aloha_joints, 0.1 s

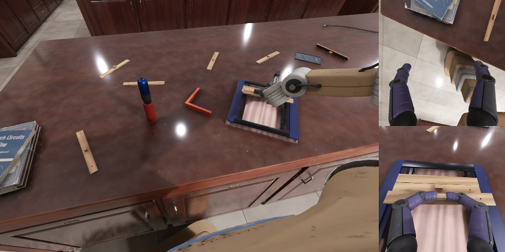R joints 67 72 -93 91 -33 -55 -132, 460 -638 50, 50 -62 -61, -76 -65 4, 13, tips 0 -16 130, 0 14 131. L joints 138 38 -129 90 -83 34 -128, 413 371 260, 0 0 -100, 18 -98 0, 126, tips 0 75 146, 0 -74 147. Torso joints 445. Base. Head -28 50. Camera 94 -37 549, 56 -30 -77, -47 -88 0
[2.405, 0.672, -2.255, 1.569, -1.450, 0.590, -2.240, 1.00, 0.000, 0.075, 0.146, 0.000, -0.074, 0.147, 1.175, 1.256, -1.625, 1.589, -0.569, -0.956, -2.303, 0.10, 0.000, -0.016, 0.130, 0.000, 0.014, 0.131, 0.445, 0.000, 0.000, 0.000, -0.488, 0.874]

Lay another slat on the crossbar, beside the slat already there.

[2.405, 0.672, -2.255, 1.570, -1.450, 0.590, -2.239, 1.00, 0.000, 0.075, 0.146, 0.000, -0.074, 0.147, 1.157, 1.243, -1.641, 1.568, -0.522, -0.949, -2.316, 0.00, 0.000, -0.011, 0.128, 0.000, 0.007, 0.127, 0.445, 0.000, 0.000, 0.000, -0.487, 0.874]
